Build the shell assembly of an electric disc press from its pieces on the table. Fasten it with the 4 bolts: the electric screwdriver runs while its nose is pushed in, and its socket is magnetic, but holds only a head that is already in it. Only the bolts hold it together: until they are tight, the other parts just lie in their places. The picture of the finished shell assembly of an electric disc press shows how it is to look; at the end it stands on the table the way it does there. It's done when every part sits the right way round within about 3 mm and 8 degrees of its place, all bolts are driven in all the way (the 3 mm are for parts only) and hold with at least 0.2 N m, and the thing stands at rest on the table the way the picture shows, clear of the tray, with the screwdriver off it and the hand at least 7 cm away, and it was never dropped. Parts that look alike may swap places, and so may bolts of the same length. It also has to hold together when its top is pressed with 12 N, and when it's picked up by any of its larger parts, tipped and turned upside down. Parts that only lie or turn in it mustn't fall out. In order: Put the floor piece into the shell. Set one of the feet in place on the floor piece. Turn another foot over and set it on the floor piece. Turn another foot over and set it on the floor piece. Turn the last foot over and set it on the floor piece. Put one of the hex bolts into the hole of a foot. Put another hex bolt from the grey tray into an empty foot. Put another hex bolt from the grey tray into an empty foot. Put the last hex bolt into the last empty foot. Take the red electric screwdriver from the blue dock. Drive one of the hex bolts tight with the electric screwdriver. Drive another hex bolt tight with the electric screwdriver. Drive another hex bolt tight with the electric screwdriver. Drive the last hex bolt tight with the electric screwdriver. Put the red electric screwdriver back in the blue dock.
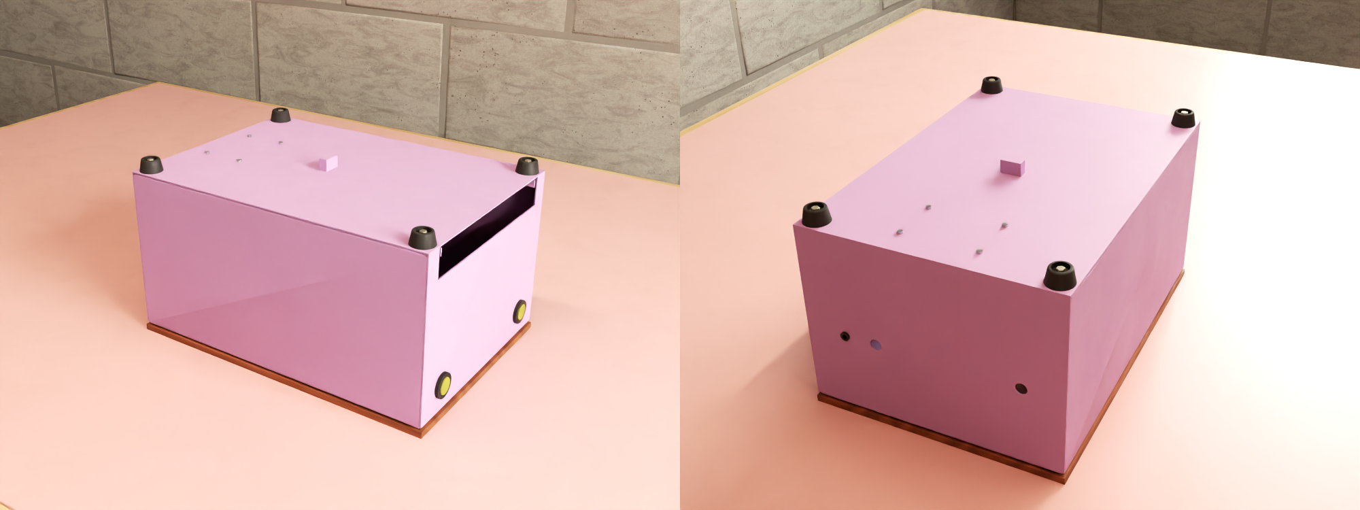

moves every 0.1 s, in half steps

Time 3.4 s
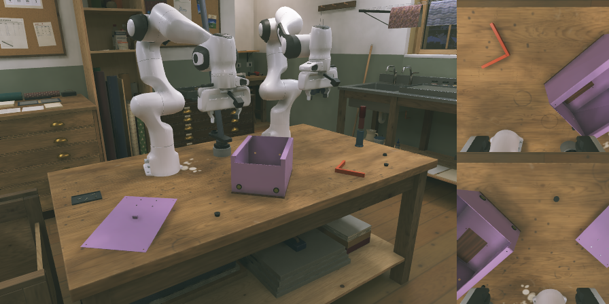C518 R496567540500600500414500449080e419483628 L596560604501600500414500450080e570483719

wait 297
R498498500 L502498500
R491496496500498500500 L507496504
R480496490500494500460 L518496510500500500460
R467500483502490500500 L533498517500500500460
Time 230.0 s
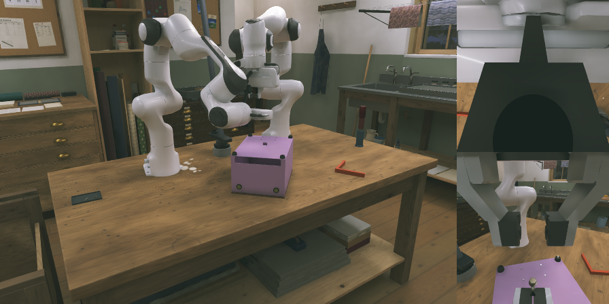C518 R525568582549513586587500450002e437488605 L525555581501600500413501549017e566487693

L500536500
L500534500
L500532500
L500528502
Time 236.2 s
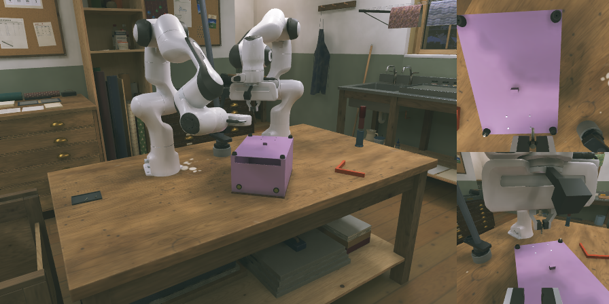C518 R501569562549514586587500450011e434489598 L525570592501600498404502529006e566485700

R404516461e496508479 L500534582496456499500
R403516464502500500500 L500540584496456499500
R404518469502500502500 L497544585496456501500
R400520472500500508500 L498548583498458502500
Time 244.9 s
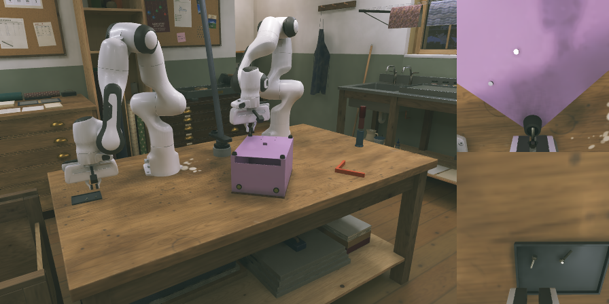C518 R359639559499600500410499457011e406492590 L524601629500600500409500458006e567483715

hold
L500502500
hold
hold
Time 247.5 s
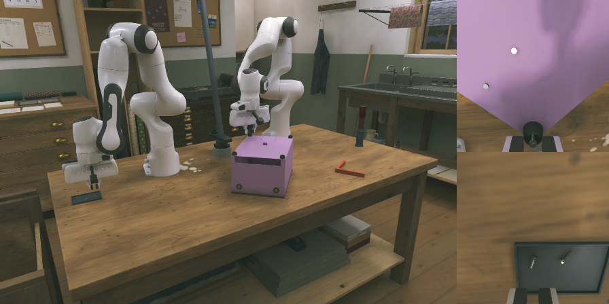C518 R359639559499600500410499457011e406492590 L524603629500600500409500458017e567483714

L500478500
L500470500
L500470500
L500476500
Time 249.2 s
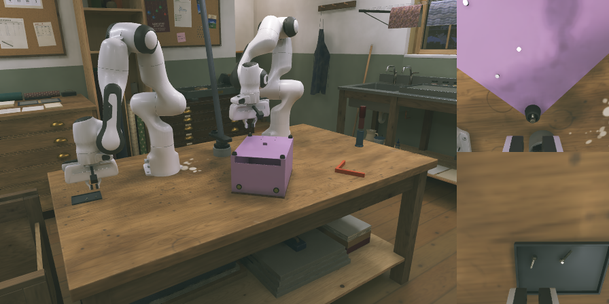C518 R359639559499600500410499457011e406492590 L524596629500600500409500458017e568483719

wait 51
R500506500
R500514498
R502524500
R502528500
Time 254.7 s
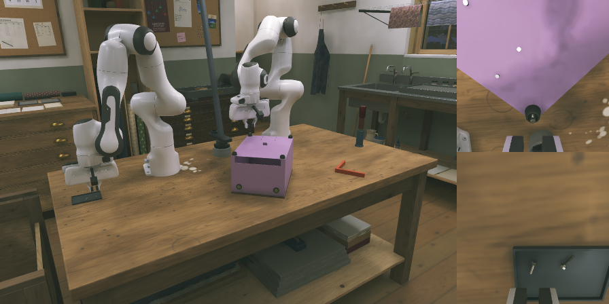C518 R359641558499600500410499457011e405494586 L524596629500600500409500458017e568483719

R500526500
R500520500
R500514500
R500510500
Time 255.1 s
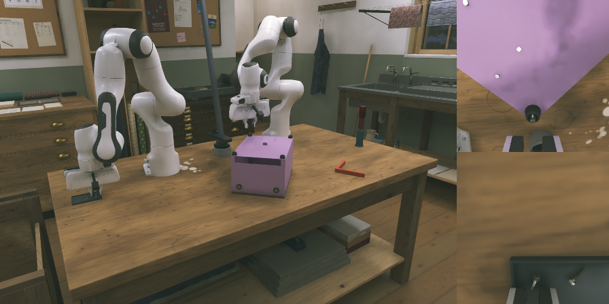C518 R359646558499600500410499457011e402498582 L524596629500600500409500458017e568483719

R500506498
R500506500
R500504500
hold
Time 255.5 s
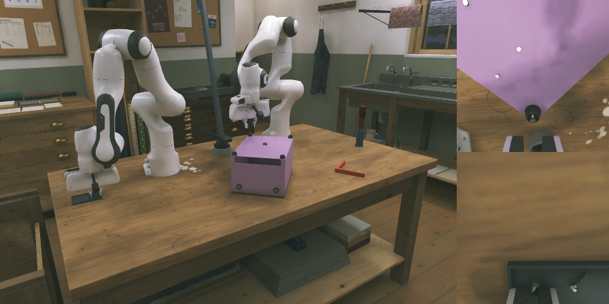C518 R359647558499600500410499457011e401499581 L524596629500600500409500458017e568483719

hold
R500500500500500500497
hold
hold
R500500500500500500497
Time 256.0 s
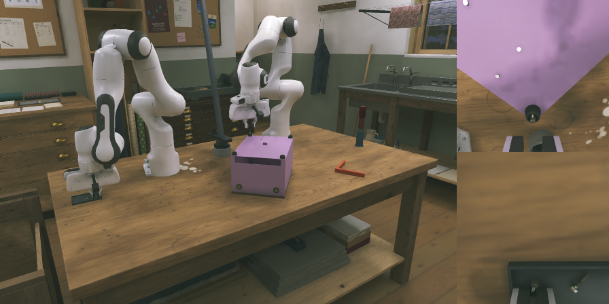C518 R359647558499600500410499457006e401499581 L524596629500600500409500458017e568483719

hold
hold
hold
R500500500500500500497
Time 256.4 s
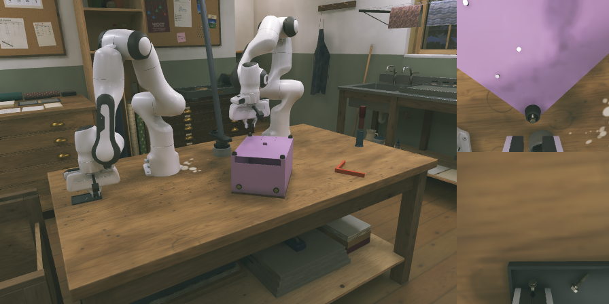C518 R359647558499600500410499457002e401499581 L524596629500600500409500458017e568483719

hold
hold
R500500500500500500504
hold
hold
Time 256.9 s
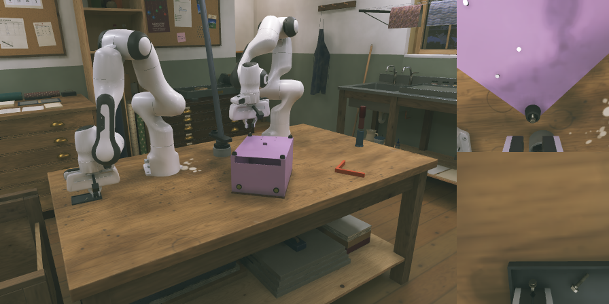C518 R359647558499600500410499457002e401499581 L524596629500600500409500458017e568483719

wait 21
R500496500 L500494500
R502492498 L500486498
R505478495 L500468492500502500500
R508462491 L501452486500506500500
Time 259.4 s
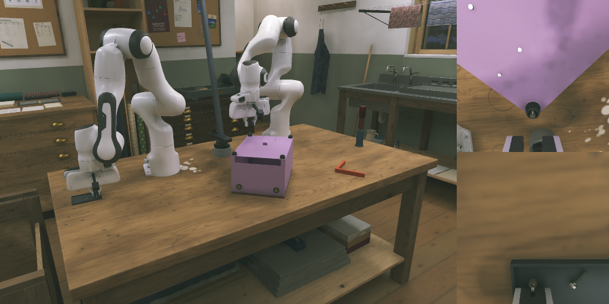C518 R359646558499600500410500457002e403497583 L524594629500600500409500458017e569483721

R515444485 L500434478500512500500
R524434480 L502424472500518498500
R531432476502496498500 L503422466500522500500
R536438474503494496500 L503434464502524500500
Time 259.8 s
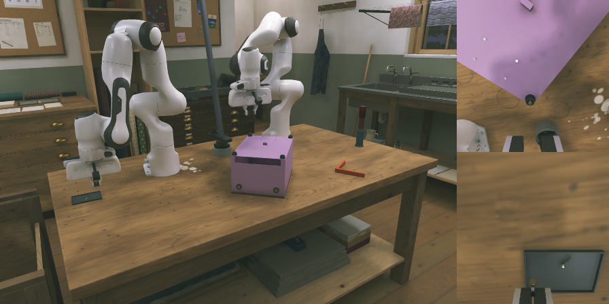C518 R364632554500600501410500456002e409488598 L524578623500600500404500470017e570483724

R538442475503492496500 L501442462502524500500
R547440470505488495500 L501442455500526500500
R556432462510482492500 L501436443500530500500
R566428456512476490500 L501434435500534500500
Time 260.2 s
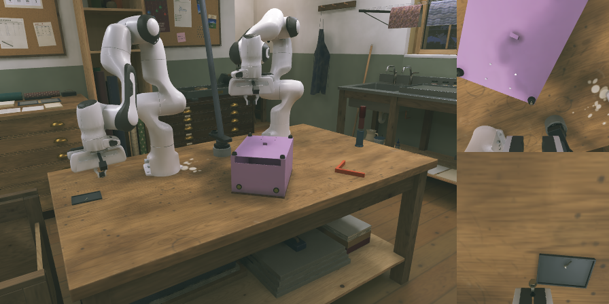C518 R374619547503600505414505448002e404485618 L525565613500600500400500491017e570483720

R571430453514472489500 L502436429500534500500
R576436454515470487500 L502438427498536500500
R580438455515470485500 L505442425500538500500
R584440456516470483500 L504446427500540500500
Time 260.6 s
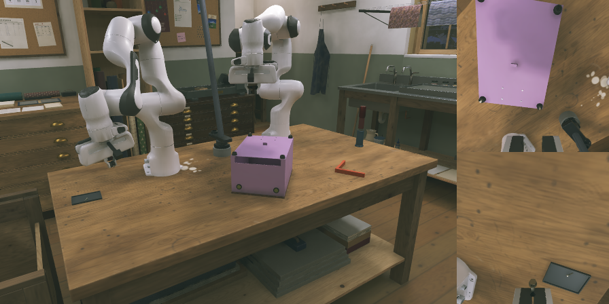C518 R390605538509598516428518433002e403484624 L525551597500600500402500519017e568484708

R584442456516472483500 L505456432500540500500
R586446458514472482500 L501466441498536500500
R588448458512472480500 L502476449498528500500
R591450461512472480500 L501486465500520500500
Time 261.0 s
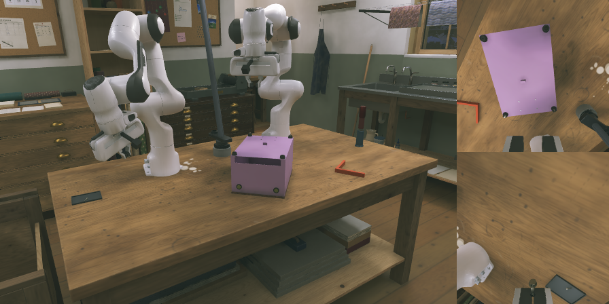C518 R406595530515595527443531424002e407484618 L526543586501600500409501542017e566486697

R594452466512472480500 L500496478500512500500
R598452468511472478500 L498500489
R602454471511474476500
R605456476511474476500 L500498500
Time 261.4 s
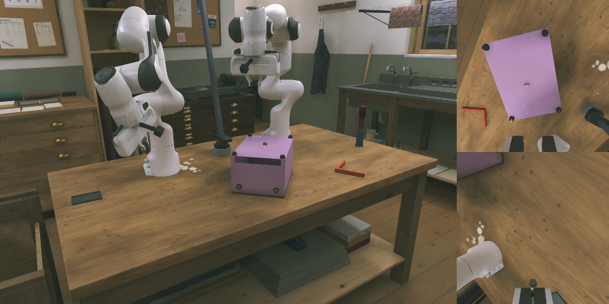C518 R425585523522590539465544417002e414485610 L526542582501600500413500549017e566486694

R605458482511472474500
R605460486510472471500
R605464492510474469500
R606466499511474467500
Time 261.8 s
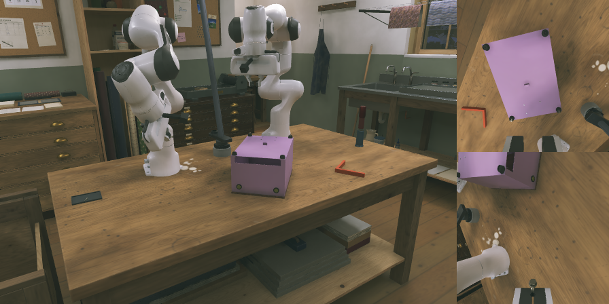C518 R449575520529580552495556417002e423487602 L526542582501600500413501549017e566486695

R609468505509474467500
R607470513509474465500
R608470521510474461500
R604474531510474459500
